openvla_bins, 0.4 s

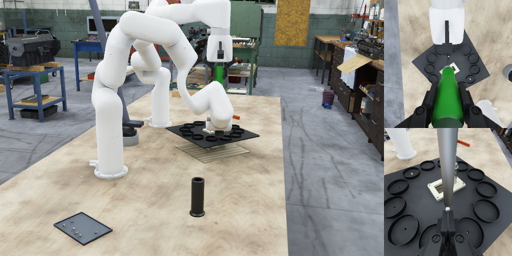R 106 4 1576, -1 23 97, 100 2 0, 2. L 109 -222 1535, -1 96 28, -100 -2 3, 34. Camera 596, 2 -96 -29

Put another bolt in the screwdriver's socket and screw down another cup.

128 127 128 128 128 128 1 127 134 130 128 128 128 0
